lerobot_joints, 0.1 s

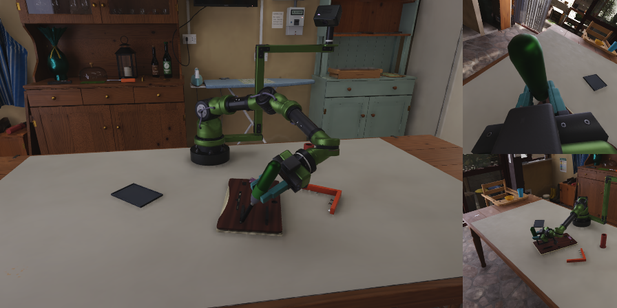R joints -43 72 -43 45 -54 97 44, 581 80 137, 25 -88 -41, -78 -43 46, 32. Camera 1257 -93 507, -92 14 -36, 15 99 0
{"j1.pos": -42.5, "j2.pos": 72.0, "j3.pos": -43.3, "j4.pos": 45.3, "j5.pos": -53.8, "j6.pos": 96.7, "j7.pos": 44.2, "grip.pos": 34}

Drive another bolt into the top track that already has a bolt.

{"j1.pos": -42.4, "j2.pos": 72.1, "j3.pos": -43.5, "j4.pos": 44.7, "j5.pos": -53.9, "j6.pos": 97.7, "j7.pos": 43.5, "grip.pos": 24}
